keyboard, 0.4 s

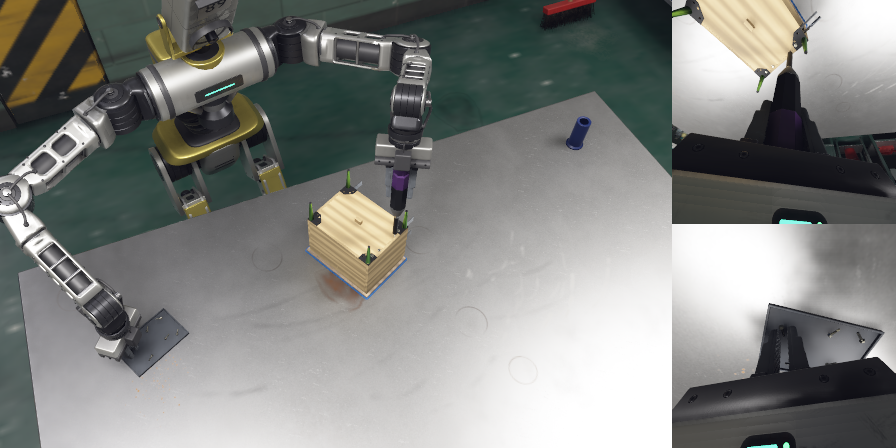R -486 1373 599, 0 100 0, 27 0 96, 11. L 123 1066 821, -3 95 -31, 99 -1 -12, 34. Base. Camera 2148, -1 82 57, 100 1 0

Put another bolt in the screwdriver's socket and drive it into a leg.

L> f7 x10
